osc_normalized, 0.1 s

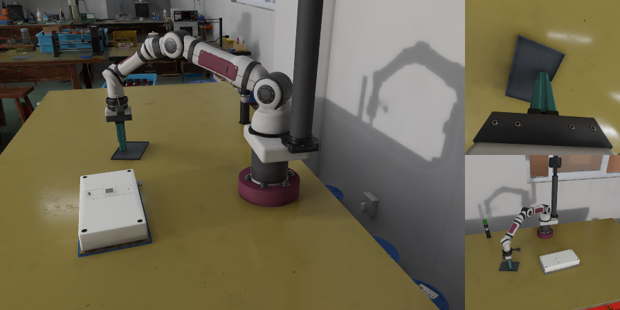R 403 -365 783, 0 0 -100, 100 4 0, 0. Camera 314 918 1303, -20 -89 -41, -97 22 0

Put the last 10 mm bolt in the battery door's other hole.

[0.006, -0.015, 0.023, -0.046, -0.002, 0.000, 0.62]
